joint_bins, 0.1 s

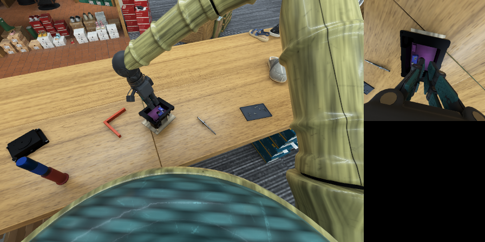R joints 122 -2 58 104 -70 -67 -47, 604 170 127, 13 -22 -97, 67 74 -8, 10. Torso joints 574. Base. Camera 123 4 652, 59 3 -81, 6 -100 0

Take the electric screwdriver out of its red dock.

130 129 129 128 130 127 127 25 128 128 128 128
